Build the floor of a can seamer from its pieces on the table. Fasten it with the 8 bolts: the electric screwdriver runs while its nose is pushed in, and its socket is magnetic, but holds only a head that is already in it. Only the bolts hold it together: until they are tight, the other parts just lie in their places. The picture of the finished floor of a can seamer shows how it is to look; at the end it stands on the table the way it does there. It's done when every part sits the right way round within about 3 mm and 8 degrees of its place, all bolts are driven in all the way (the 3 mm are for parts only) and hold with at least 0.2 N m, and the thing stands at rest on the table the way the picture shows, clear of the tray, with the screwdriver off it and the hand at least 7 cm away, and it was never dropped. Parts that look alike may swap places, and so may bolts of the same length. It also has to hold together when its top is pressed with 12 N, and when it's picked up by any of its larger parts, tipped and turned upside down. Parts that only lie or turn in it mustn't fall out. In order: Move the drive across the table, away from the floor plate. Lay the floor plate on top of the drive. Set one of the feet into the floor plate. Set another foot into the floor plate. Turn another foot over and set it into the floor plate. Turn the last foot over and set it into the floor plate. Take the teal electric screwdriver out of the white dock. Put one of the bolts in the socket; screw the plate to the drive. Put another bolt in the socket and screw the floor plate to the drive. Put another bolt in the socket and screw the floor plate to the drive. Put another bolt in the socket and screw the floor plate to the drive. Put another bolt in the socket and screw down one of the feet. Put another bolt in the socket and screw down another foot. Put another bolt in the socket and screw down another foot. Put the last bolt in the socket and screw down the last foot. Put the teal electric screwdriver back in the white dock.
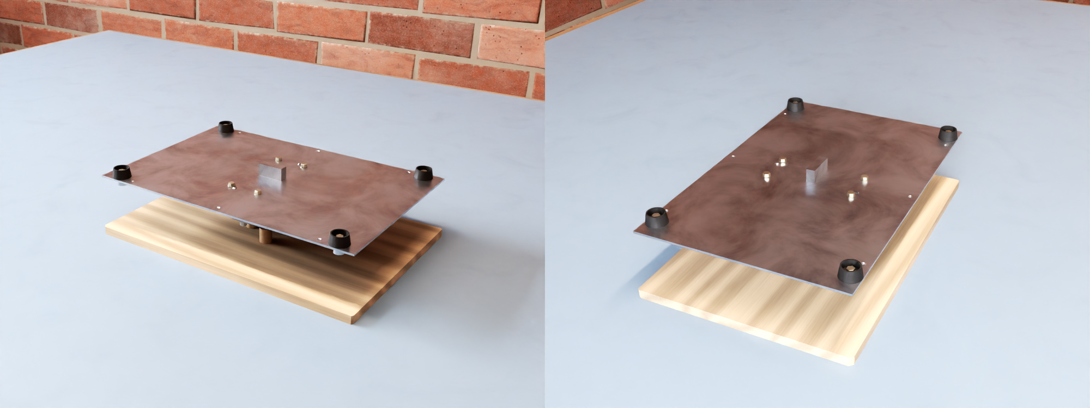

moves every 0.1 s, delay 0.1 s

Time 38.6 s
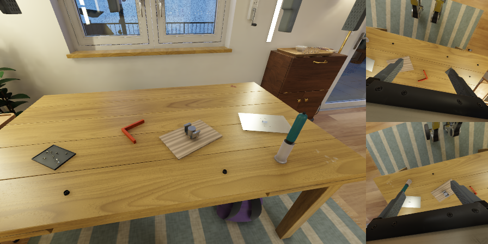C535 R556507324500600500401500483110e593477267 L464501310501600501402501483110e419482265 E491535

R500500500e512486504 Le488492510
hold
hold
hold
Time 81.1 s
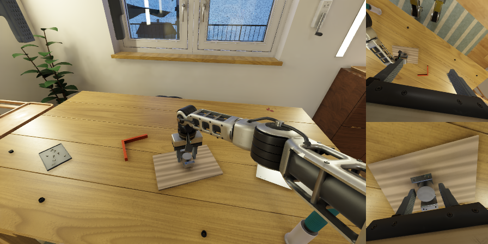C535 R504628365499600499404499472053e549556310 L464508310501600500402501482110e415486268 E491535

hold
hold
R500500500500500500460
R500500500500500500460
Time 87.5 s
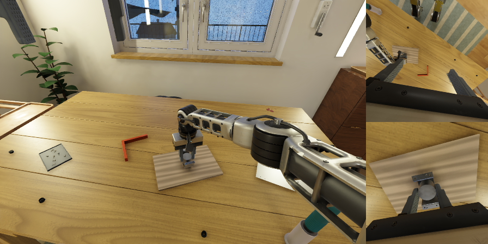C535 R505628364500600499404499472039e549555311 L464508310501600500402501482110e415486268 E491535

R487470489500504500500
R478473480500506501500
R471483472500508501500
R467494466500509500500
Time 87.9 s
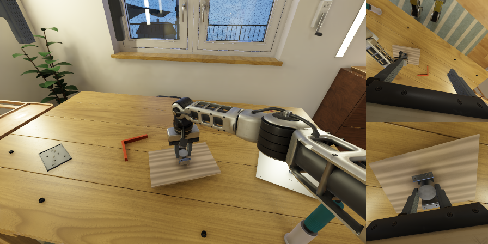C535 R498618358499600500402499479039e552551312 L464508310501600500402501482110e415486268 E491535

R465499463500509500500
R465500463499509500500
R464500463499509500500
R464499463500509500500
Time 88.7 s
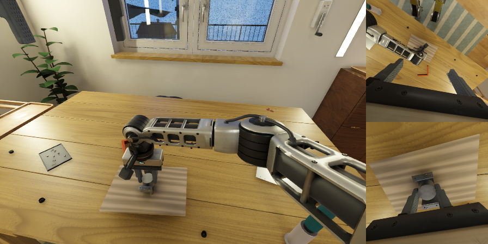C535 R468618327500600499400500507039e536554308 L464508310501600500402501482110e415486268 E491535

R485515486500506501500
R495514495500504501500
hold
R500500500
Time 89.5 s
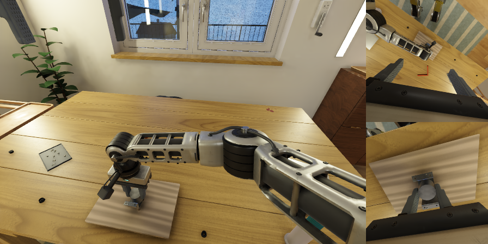C535 R462625322499600500401499516039e532557306 L464508310501600500402501482110e415486268 E491535

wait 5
R500501500
R500505500
R500506499
R500503499
R500502499
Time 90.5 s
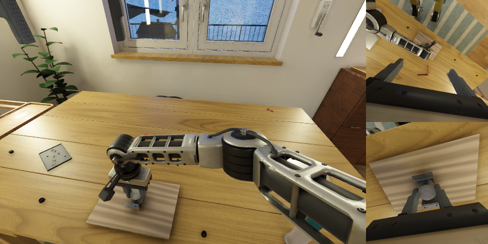C535 R462628321499600500401499516039e532559306 L464508310501600500402501482110e415486268 E491535

R500501500
R500500500
R500501500500500500521
hold
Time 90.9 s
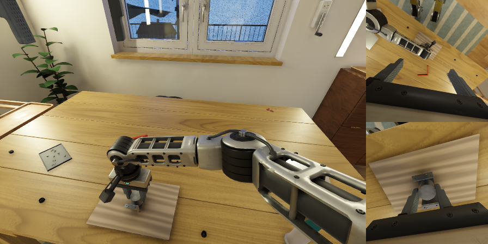C535 R462628321499600499401499516039e531559305 L464508310501600500402501482110e415486268 E491535

hold
hold
hold
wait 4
Re499493503
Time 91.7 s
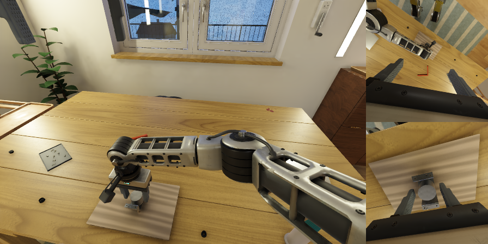C535 R462629322499600499401499516060e531559305 L464508310501600500402501482110e415486268 E491535

hold
hold
R500496500
R501490501
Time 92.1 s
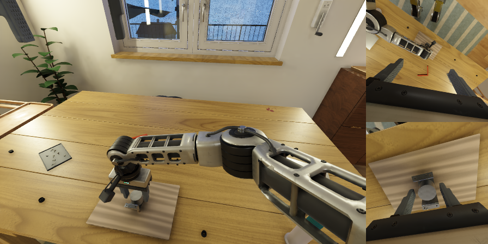C535 R462628321499600499401499516060e531557306 L464508310501600500402501482110e415486268 E491535

R501481503500500500503
R500471504
R500464505500500500482
R500459506
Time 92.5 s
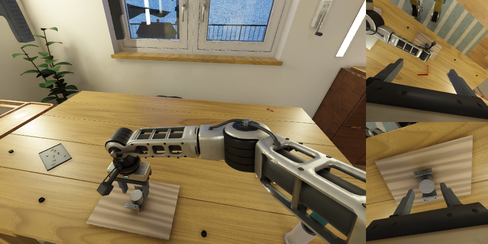C535 R462618323499600500401499516063e533551308 L464508310501600500402501482110e415486268 E491535

R501459506500501500480
R501463505
R502469504500500500496
R501476503
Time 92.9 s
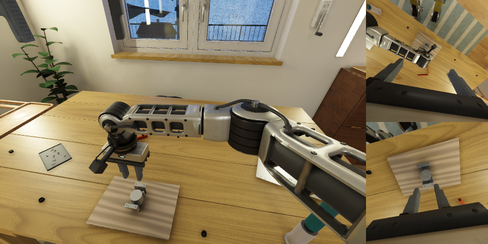C535 R463601325499600500401499517030e534542310 L464508310501600500402501482110e415486268 E491535

R501485502
R500494501
R500499500
hold
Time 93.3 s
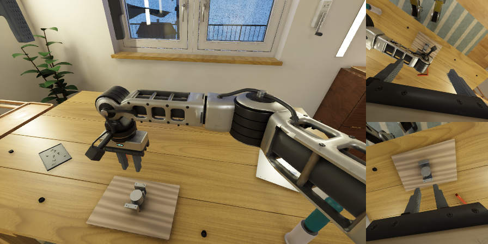C535 R463596326499600500401499516030e534540311 L464508310501600500402501482110e415486268 E491535

hold
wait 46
R502500500
R510501502500503499500
R521502505500508499500
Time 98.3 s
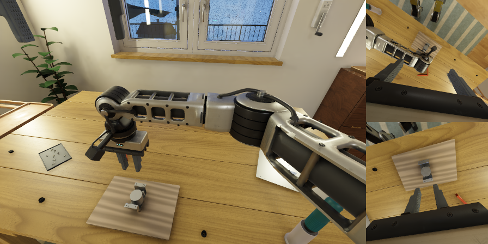C535 R464596326499600500401499517030e536540311 L464508310501600500402501482110e415486268 E491535

R534502507499512500500
R544503508499515500500
R549504510500517500500
R550504510500518500500
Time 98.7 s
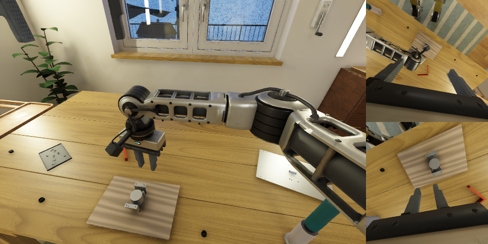C535 R479597329499600500406499535030e553541314 L464508310501600500402501482110e415486268 E491535

R550504510499518500500
R550504509499517499500
R551504509499517499500
R551504508499518499500
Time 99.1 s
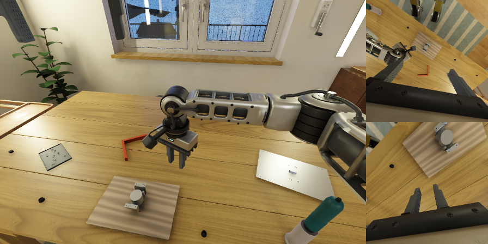C535 R501599334499600499419500559030e573542312 L464508310501600500402501482110e415486268 E491535

R552504509500518499500
R552505510500518499500
R552506510500517500500
R551505510500517500500
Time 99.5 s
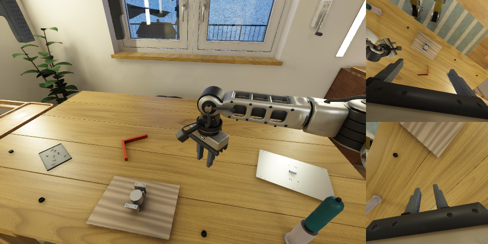C535 R524601338500600499438500579030e591543305 L464508310501600500402501482110e415486268 E491535

R550506510499518500500
R550506510499518499500
R551505510500518499500
R551504510500518499500
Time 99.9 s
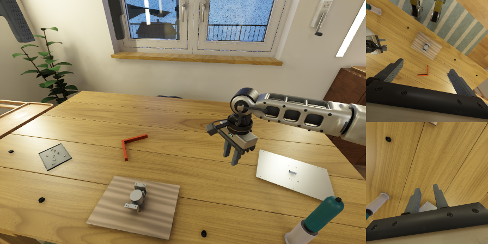C535 R546603342500600499461501592030e604542296 L464508310501600500402501482110e415486268 E491535

R551503509500517500500
R551503509500517500500
R551503509500518499500
R549503509500518499500
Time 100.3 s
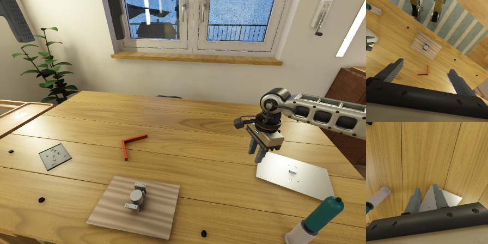C535 R568605346499600499487501599030e612542288 L464508310501600500402501482110e415486268 E491535

R548504509500517500500
R549505509500517500500
R550505510500518499500
R551504510500518499500
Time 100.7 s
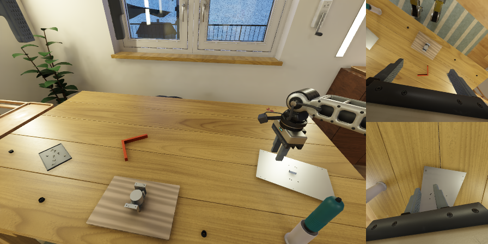C535 R590606350499600499514501599030e616542284 L464508310501600500402501482110e415486268 E491535

R550503509500517500500
R546503507500516500500
R532507505501512499500
R517510503501509499500
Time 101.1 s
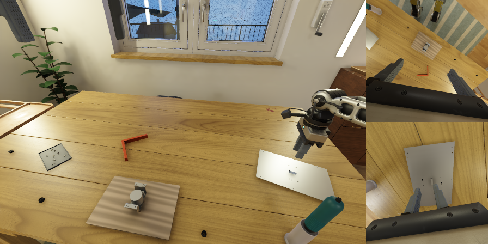C535 R610608354499600499538502593030e616542284 L464508310501600500402501482110e415486268 E491535

R507508501500505499500
hold
hold
hold
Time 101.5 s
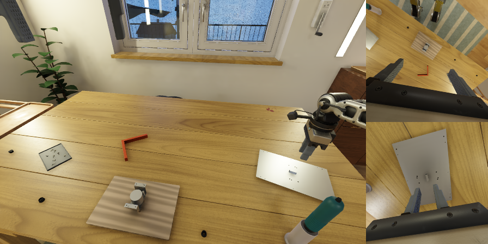C535 R613611354500600499543501590030e615543284 L464508310501600500402501482110e415486268 E491535

hold
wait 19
R500504500
R500514500501501500500
R500525500
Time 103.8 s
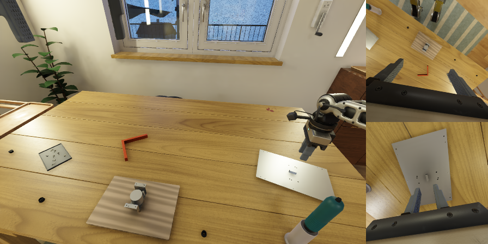C535 R613613354500600500544500590030e615544284 L464508310501600500402501482110e415486268 E491535

R500531499
R500531499
R500528500
R500525500
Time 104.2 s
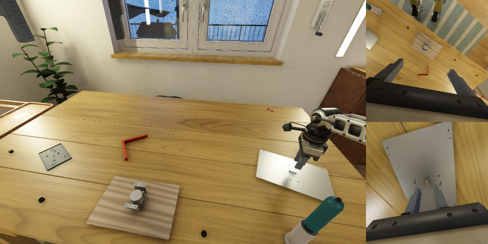C535 R613626354500600500544500590030e613549286 L464508310501600500402501482110e415486268 E491535

R500521500
R501516500
R500512500
R500509500
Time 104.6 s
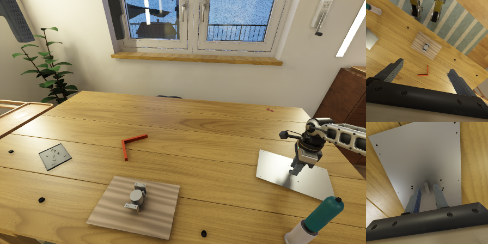C535 R613634354500600500544500590030e610552287 L464508310501600500402501482110e415486268 E491535

R499507500
R500504500
hold
R500500500500500500470
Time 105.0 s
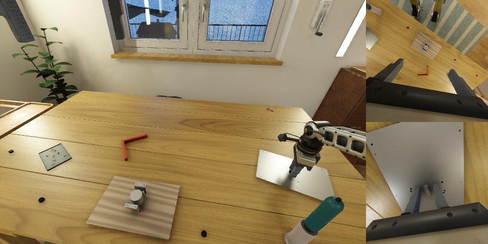C535 R613636354500600500544500590030e610553288 L464508310501600500402501482110e415486268 E491535

hold
hold
hold
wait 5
Re499505498
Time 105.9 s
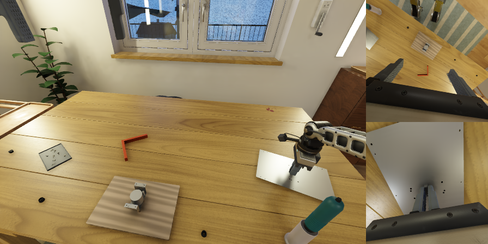C535 R613636354500600500544500590007e610553288 L464508310501600500402501482110e415486268 E491535

hold
hold
hold
hold
hold
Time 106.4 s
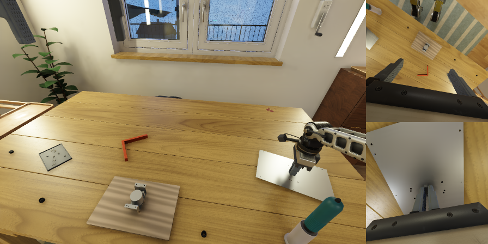C535 R613636354500600500544500590007e609555287 L464508310501600500402501482110e415486268 E491535

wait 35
R500494500
R499484501
R496472501
R489461500500499500500
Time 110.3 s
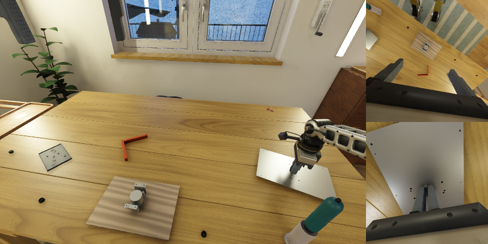C535 R612631354500600499544500590007e611553286 L464508310501600500402500482110e415486268 E491535

R480458497500498500500
R472460494501497500500
R463471491500497500500
R455484490500497501500
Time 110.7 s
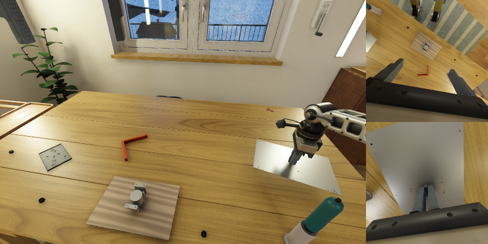C535 R601616352501600500541500591007e616547283 L464508310501600500402500482110e415486268 E491535

R450495489500497501500
R449499488500497500500
R449500489500497500500
R448499491500497501500
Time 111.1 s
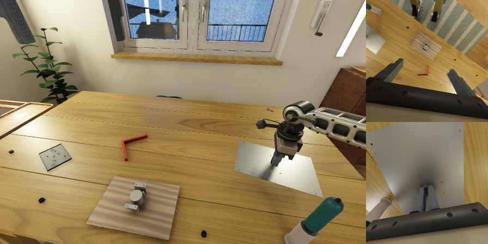C535 R579615347501600500537499593007e614548285 L464508310501600500402500482110e415486268 E491535

R449498491500497500500
R452498490500497500500
R454498490
R453499490500498501500e482504517
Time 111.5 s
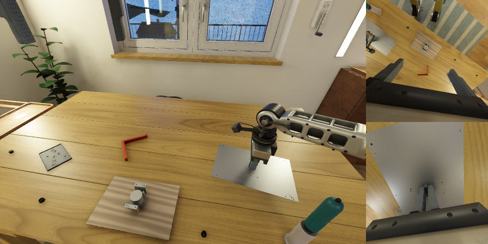C535 R558615343501600500534500594007e607551291 L464508310501600500402500482110e415486268 E491535

R450499489500497501500
R447498487500496500500
R447498488500496500500
R448498491500497500500
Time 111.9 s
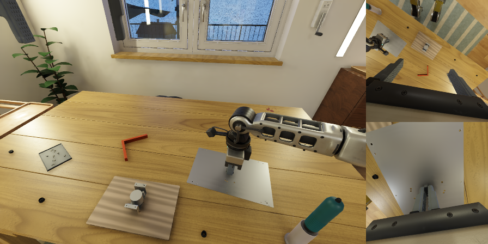C535 R536615337501600500529499596007e596554299 L464508310501600500402501482110e415486268 E491535

R451498492500498500500
R452497491500497501500
R452497489500497501500
R451497489500497500500
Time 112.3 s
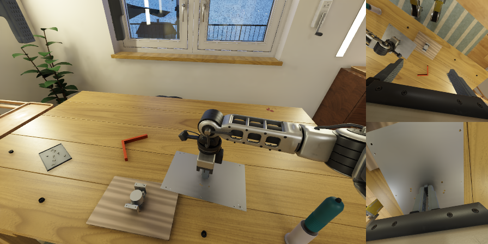C535 R515615333501600500526500597007e581557306 L464508310500600500402500482110e415486268 E491535

R450496489500497500500
R450495490
R452496490500498500500
R453499489500497500500
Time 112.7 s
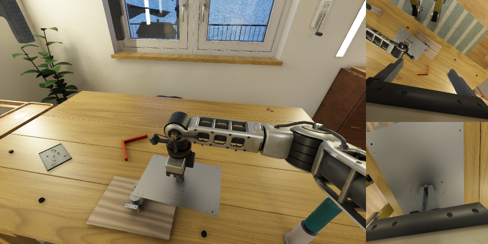C535 R493615329501600500522500597007e562558310 L464508310501600500402500482110e415486268 E491535

R452500488501497501500
R451500488501497501500
R452499489500497500500
R454498489500497500500
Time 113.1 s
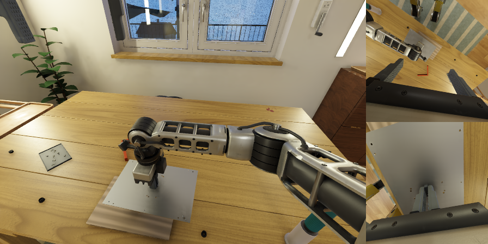C535 R472616324501600500518500598007e542558309 L464508310501600500402500482110e415486268 E491535

R464500492
R479505496500498501500
R491507500
hold
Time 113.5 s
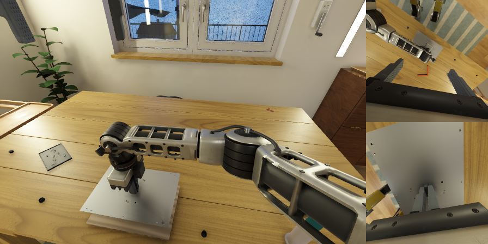C535 R461618321501600500515500599007e531558306 L464508310501600500402501482110e415486268 E491535

hold
hold
hold
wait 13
R500500499501500499500
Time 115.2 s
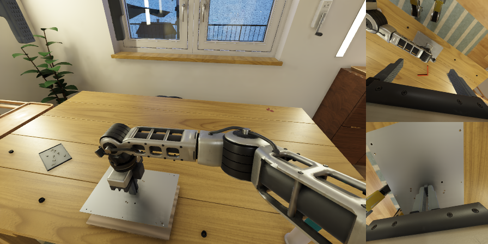C535 R461618322501600500515500599007e531558306 L464508310501600500402501482110e415486268 E491535

R499503499
R499505499500501499500
R499506499
R499505500
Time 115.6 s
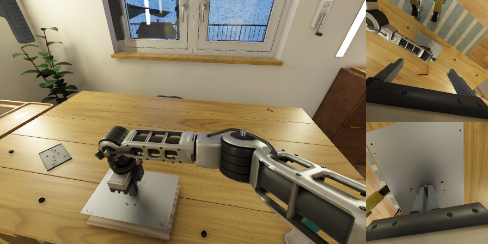C535 R461621321502600500517500599007e530559305 L464508310501600500402501482110e415486268 E491535

R500503500
R500502500
R500502499
R500502499
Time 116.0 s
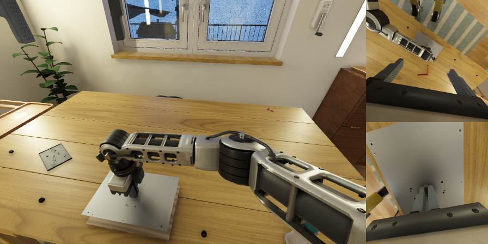C535 R461623321502600501516499599007e530560304 L464508310501600500402501482110e415486268 E491535

hold
R501502499
hold
hold
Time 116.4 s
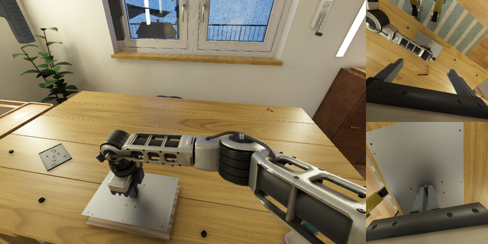C535 R461623322501600500516500599007e530560304 L464508310501600500402501482110e415486268 E491535

hold
hold
Re499494502
hold
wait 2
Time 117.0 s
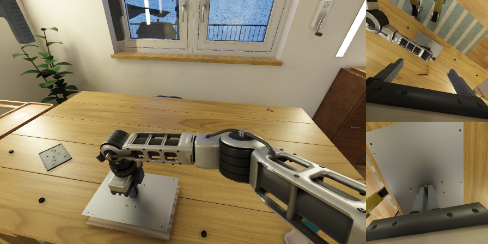C535 R461623322501600500516499599007e530559305 L464508310501600500402501482110e415486268 E491535

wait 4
R501503499500500499514
R501503499500500499505
hold
hold
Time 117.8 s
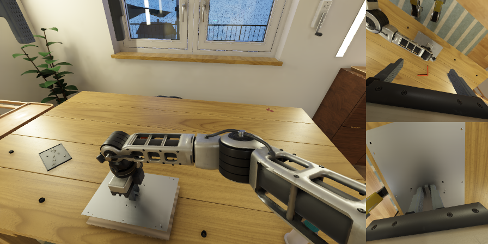C535 R461624321502600500516499599012e530559305 L464508310501600500402501482110e415486268 E491535

R500501501500500500510
R500500500
R500498499500500500508
R501495500
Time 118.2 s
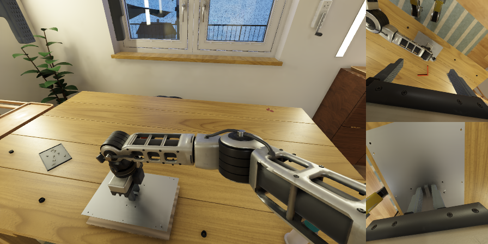C535 R461623321502600500516500599030e530559305 L464508310501600500402501482110e415486268 E491535

R501494501
hold
hold
hold
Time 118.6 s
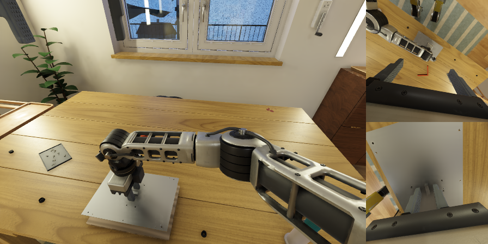C535 R461622321502600500516499599030e530558305 L464508310501600500402501482110e415486268 E491535

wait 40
E511511
E533534
E554555
E559560
E543543
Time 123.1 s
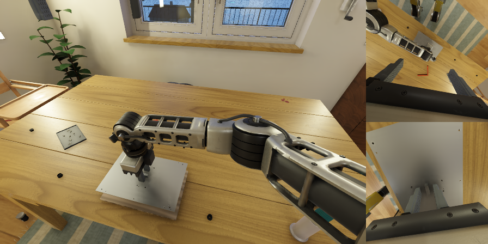C541 R471619326502600500526499596030e538556303 L473506315501600500400501493110e420484278 E497541

hold
hold
hold
hold
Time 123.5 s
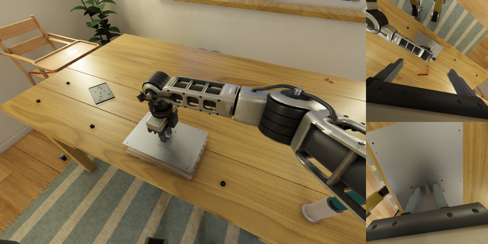C550 R486616331502600500540499591030e549553299 L486503320501600500400501507110e428481292 E505550

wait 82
R500499500
R500491500
R503482500
R514478498
